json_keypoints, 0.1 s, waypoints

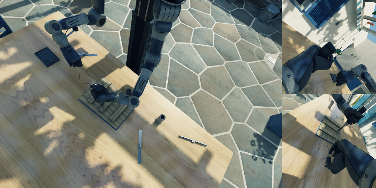R 403 -113 94, 0 0 -100, 11 99 0, 1, tips 18 35 106, 18 60 108, 6 43 74, -10 40 66, -21 39 60. L 473 115 203, -9 -99 6, -99 8 -13, 0, tips 36 -63 103, 20 -36 71, 5 -34 71, -9 -30 66, -21 -29 65. Base. Camera 665 458 907, -42 -15 -89, -63 76 17
{"right": {"points": [403.2, -112.5, 213.6, 401.5, -123.5, 93.7, 404.0, -102.3, 93.6], "thumb": [17.6, 35.0, 105.9], "index": [18.1, 59.8, 107.8], "middle": [6.1, 43.0, 74.1], "ring": [-9.8, 40.2, 66.0], "little": [-21.4, 39.4, 59.6]}, "left": {"points": [483.8, 234.7, 195.1, 463.0, 116.3, 201.5, 482.7, 114.6, 204.2], "thumb": [35.6, -63.2, 102.8], "index": [19.6, -35.6, 70.9], "middle": [5.4, -34.1, 70.5], "ring": [-8.7, -29.9, 65.8], "little": [-21.2, -28.5, 65.0]}, "base": [0.0, 0.0, 0.000]}

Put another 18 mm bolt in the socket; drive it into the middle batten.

{"right": {"points": [403.0, -113.3, 213.6, 401.4, -124.3, 93.6, 403.9, -102.8, 93.5], "thumb": [17.5, 34.6, 106.2], "index": [18.1, 59.5, 107.7], "middle": [6.0, 43.3, 74.0], "ring": [-9.8, 40.0, 65.7], "little": [-21.2, 39.5, 59.6]}, "left": {"points": [484.0, 234.6, 193.3, 463.0, 116.2, 199.6, 482.7, 114.5, 202.4], "thumb": [34.3, -65.6, 101.6], "index": [20.8, -43.7, 55.0], "middle": [6.1, -43.1, 56.6], "ring": [-9.5, -41.7, 55.8], "little": [-22.1, -40.4, 46.4]}, "base": [-0.3, 0.3, 0.000]}
